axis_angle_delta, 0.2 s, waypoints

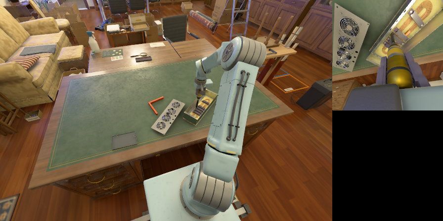R 575 -233 928, 0 -1 -100, -8 -100 1, 33. Base. Camera 13 161 1524, 62 -20 -76, -30 -95 0

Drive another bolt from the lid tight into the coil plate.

position: 0.0 0.0 -0.3; rotation: 0.03 -1.00 0.02 0.1; gripper: 0.0
base: 0.0 0.0 0.0
